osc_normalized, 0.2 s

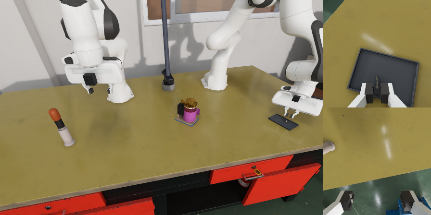R 498 -369 290, 0 0 -100, 26 96 0, 64. L 536 528 43, 37 -52 -77, -84 -54 -4, 9. Camera 1067 -222 563, -82 12 -56, 18 98 -4

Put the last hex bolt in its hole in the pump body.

[0.000, 0.000, 0.000, 0.000, 0.000, 0.000, -0.61, -0.023, 0.036, -0.021, -0.029, 0.047, 0.086, 0.76]
